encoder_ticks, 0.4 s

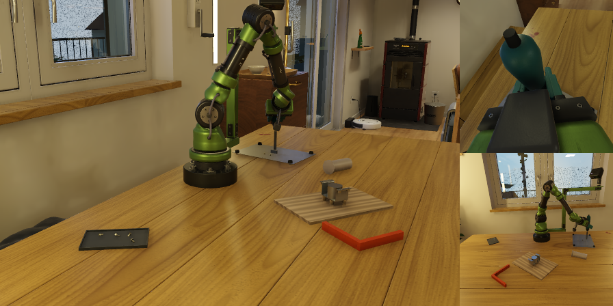R joints -26 23 41 132 -73 -38 42, 47 429 892, -42 74 -53, 87 49 -1, 35. Camera 716 -1305 1244, -43 87 -26, 90 45 1
1758,2315,2517,3546,1213,1615,2529,35

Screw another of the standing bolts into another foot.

1762,2305,2521,3545,1204,1612,2547,0
